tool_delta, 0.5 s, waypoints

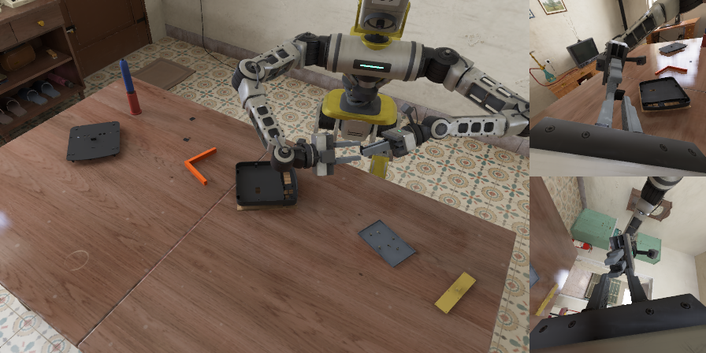R 260 719 836, 98 3 20, -7 -86 50, 30. L 292 730 847, -94 23 -25, -10 50 86, 15. Base. Camera 1748, 1 70 71, 100 -1 0

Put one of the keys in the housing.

R500501510500501500500 L500500500500500500498 B500500500
